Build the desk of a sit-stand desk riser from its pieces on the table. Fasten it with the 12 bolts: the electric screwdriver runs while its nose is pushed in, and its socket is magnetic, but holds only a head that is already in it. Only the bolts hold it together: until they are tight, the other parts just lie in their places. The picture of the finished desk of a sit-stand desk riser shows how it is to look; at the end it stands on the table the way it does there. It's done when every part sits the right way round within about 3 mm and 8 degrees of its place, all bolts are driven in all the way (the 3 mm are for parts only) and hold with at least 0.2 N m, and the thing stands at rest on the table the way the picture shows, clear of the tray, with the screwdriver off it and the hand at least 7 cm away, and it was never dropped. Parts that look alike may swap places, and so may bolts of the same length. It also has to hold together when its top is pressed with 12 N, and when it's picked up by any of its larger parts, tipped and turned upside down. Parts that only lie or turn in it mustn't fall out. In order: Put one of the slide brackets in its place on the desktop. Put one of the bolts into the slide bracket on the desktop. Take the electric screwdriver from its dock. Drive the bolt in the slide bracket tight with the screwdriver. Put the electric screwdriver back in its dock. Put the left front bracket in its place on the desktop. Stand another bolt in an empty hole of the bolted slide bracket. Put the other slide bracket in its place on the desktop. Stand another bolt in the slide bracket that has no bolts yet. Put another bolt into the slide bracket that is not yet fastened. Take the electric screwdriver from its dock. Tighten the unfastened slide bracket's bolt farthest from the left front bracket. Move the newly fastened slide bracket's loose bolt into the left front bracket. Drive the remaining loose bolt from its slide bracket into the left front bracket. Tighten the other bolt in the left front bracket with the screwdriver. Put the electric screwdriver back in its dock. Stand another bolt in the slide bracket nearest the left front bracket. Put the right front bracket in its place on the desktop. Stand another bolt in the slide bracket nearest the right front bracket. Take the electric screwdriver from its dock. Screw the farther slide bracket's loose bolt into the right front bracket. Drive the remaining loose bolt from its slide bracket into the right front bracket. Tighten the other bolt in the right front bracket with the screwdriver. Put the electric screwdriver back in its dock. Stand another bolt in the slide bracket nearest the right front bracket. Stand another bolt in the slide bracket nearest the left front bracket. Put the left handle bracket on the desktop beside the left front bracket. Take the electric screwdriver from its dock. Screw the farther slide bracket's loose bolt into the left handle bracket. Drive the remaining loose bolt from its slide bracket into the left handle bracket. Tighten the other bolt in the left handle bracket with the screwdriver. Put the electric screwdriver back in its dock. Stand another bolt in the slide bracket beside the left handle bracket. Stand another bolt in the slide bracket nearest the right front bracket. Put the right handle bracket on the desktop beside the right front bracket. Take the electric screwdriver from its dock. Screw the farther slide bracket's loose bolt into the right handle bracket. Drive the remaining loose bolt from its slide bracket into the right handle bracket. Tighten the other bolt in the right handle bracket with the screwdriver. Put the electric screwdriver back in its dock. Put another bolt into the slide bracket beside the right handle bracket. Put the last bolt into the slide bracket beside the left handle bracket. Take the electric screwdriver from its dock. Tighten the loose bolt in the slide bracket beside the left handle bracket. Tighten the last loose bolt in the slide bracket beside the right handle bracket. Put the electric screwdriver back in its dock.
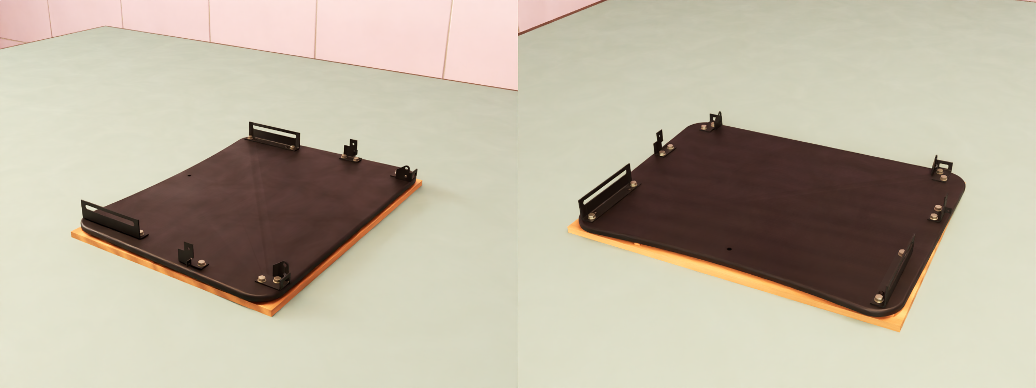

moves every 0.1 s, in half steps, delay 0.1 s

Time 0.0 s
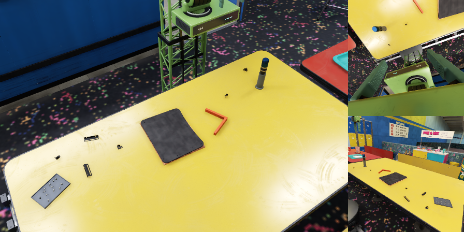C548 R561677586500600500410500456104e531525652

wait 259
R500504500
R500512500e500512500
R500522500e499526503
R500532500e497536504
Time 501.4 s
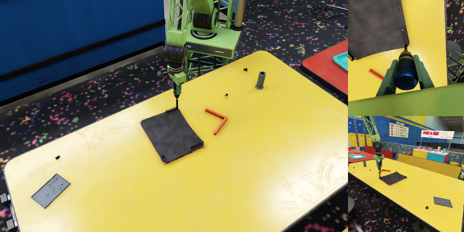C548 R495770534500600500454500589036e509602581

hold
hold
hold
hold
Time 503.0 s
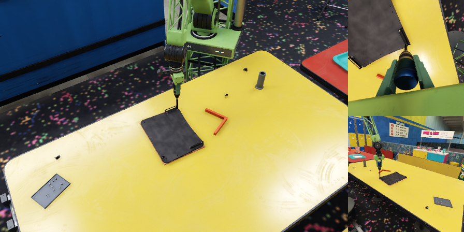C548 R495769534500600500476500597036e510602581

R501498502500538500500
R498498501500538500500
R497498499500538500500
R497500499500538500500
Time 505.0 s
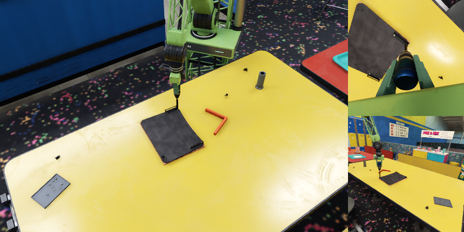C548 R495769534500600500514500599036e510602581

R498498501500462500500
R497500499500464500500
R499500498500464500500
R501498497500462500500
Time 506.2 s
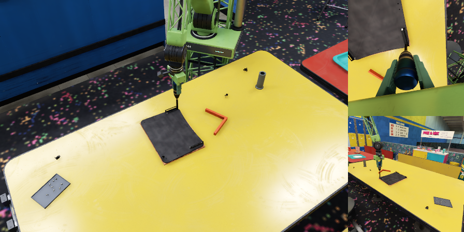C548 R495770534500600500454500589036e509602580

hold
hold
hold
hold
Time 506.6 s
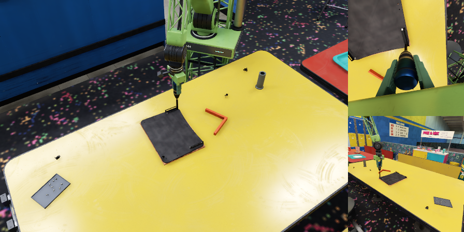C548 R495770534500600500454500589036e509602581

hold
hold
hold
R500502500
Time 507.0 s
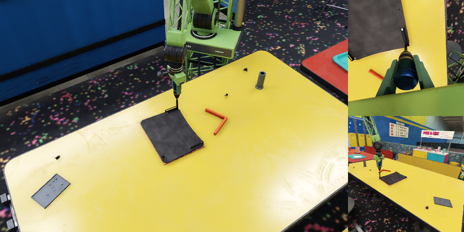C548 R495770534500600500454500589036e509602581

R500504500
R500506500
R500508500
hold
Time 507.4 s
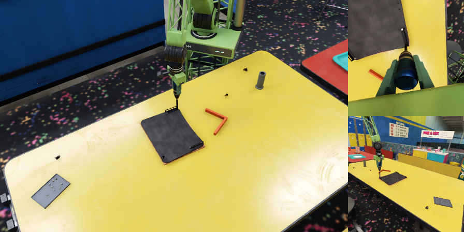C548 R495770534500600500454500589036e509602580

R500506500
hold
hold
R500506500
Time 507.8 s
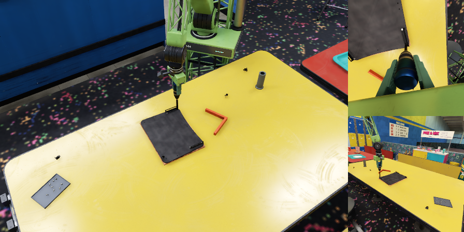C548 R495771534500600500454500589036e509603580

hold
hold
hold
hold
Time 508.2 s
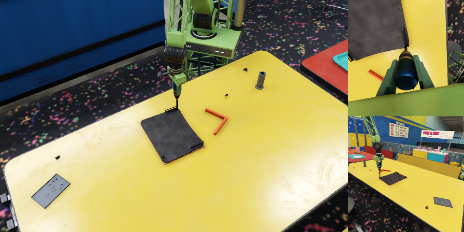C548 R495771534500600500454500589036e509603580

R502506499
hold
hold
hold
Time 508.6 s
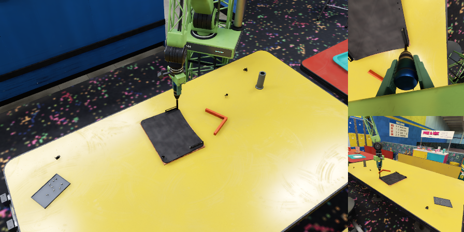C548 R495771534500600500454500589035e509603579

hold
R500506500
hold
hold
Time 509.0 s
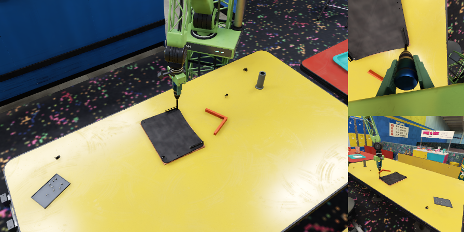C548 R495771534500600500454500589036e509603579

hold
hold
hold
hold
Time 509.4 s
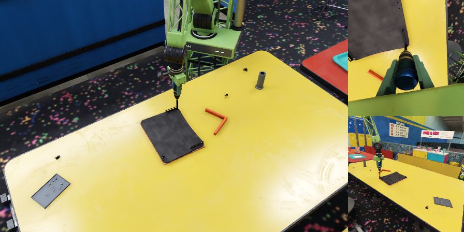C548 R495771534500600500454500589035e509603579

R498506501
hold
hold
hold
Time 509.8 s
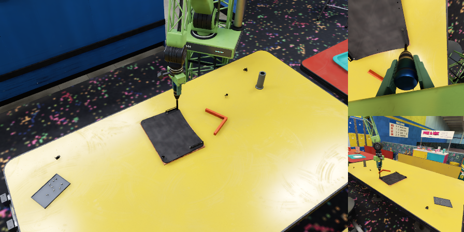C548 R495771534500600500454500589035e509603579

hold
R500506500
hold
hold
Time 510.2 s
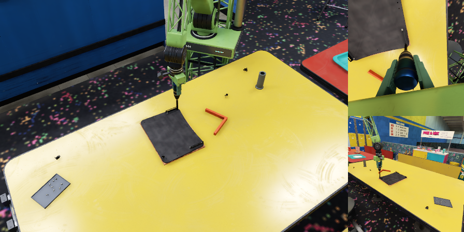C548 R495771534500600500453500588036e509603579

hold
R500506500500500500500
hold
hold
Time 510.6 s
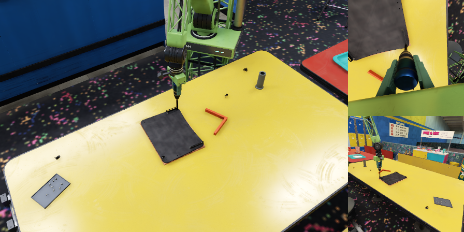C548 R495772534500600500454500589036e509603579

hold
R500502500
R500500500
R502498499
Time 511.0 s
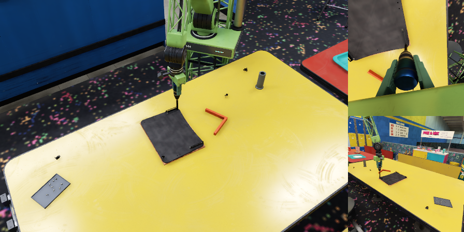C548 R495771534500600500454500589036e509603579

hold
R500500500
hold
hold
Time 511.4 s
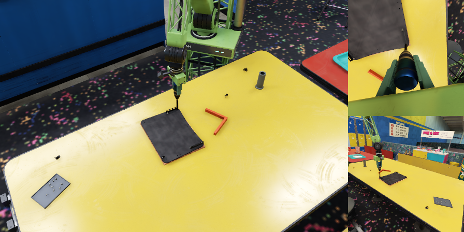C548 R495771534500600500454500589036e509603580

hold
hold
hold
hold
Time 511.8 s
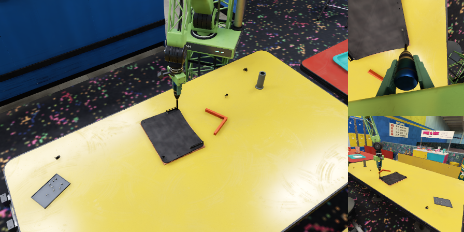C548 R495771534500600500454500589036e509603580

hold
hold
hold
hold
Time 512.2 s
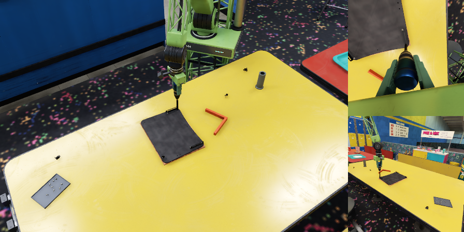C548 R495771534500600500454500589036e509603580

hold
hold
hold
hold
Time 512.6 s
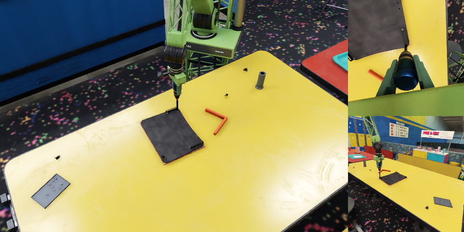C548 R495771534500600500454500589036e509603580

hold
hold
hold
hold
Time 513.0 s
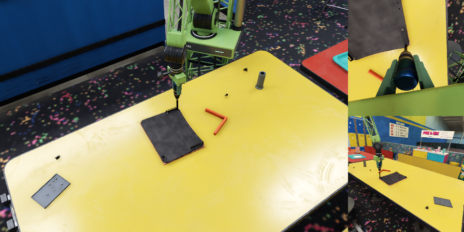C548 R495771534500600500454500589036e509603580

hold
hold
hold
hold
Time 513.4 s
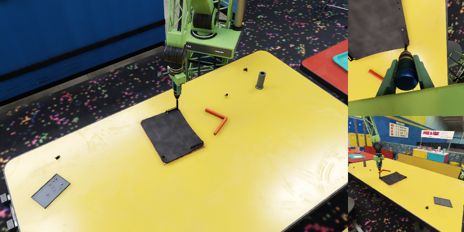C548 R495771534500600500454500589036e509603580

hold
hold
hold
hold
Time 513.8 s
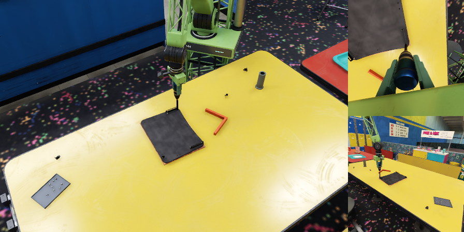C548 R495771534500600500454500589036e509603580

hold
hold
hold
hold
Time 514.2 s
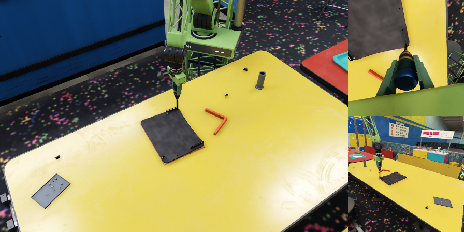C548 R495771534500600500454500589036e509603580

hold
hold
R500502500
hold
